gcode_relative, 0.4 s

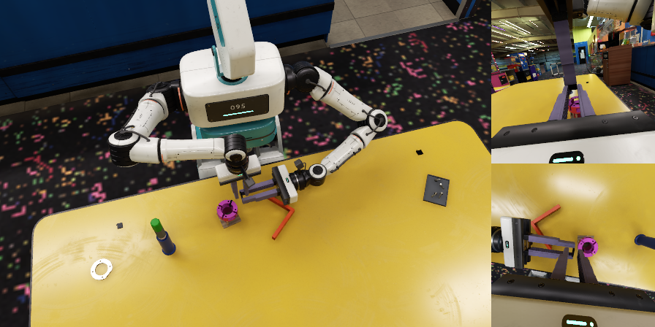R 367 -33 163, 0 1 -100, 14 -99 -1, 22. L 364 -24 131, 13 -99 0, -99 -13 0, 21. Base. Camera 1045 -69 1379, -54 5 -84, 16 99 -5

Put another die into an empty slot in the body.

T1 G91 G1 X0.0 Y-0.2 Z-5.2
T2 G91 G1 X0.0 Y0.0 Z0.0 A0.0 B0.0 C0.0 S17.3
